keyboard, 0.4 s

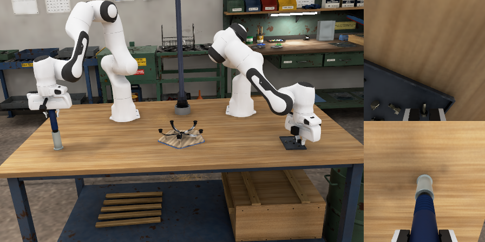R -660 551 1601, 0 100 1, -100 0 -1, 31. L 540 703 1515, 0 100 0, 42 0 -91, 11. Camera 1493, -1 36 93, 100 4 0

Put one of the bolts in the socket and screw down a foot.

R> x31 L> d1 f9
